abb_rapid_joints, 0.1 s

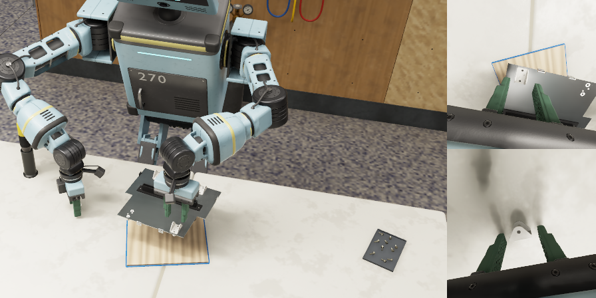R joints 108 38 -118 100 -100 61 -58, 465 -206 21, 0 -1 -100, 83 56 0, 52. L joints 116 23 -101 72 -84 83 37, 594 144 187, 0 1 -100, -21 -98 -1, 38. Torso joints 443. Base. Camera 1717 380 1291, -79 -9 -60, -16 98 7
T_ROB_R: MoveAbsJ [108.0,37.9,-117.8,100.4,-100.4,61.0,-58.1], vmax, fine, tool0;
T_ROB_R: g_MoveTo 51.8;
T_ROB_L: MoveAbsJ [115.9,22.5,-100.6,72.0,-84.4,82.6,36.8], vmax, fine, tool0;
T_ROB_L: g_MoveTo 38.0;
Set_torso [443.0];
Set_base [0.0,0.0,0.0];

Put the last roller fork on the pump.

T_ROB_R: MoveAbsJ [107.4,37.8,-117.9,100.1,-100.9,60.5,-58.0], vmax, fine, tool0;
Set_base [0.1,0.0,0.0];
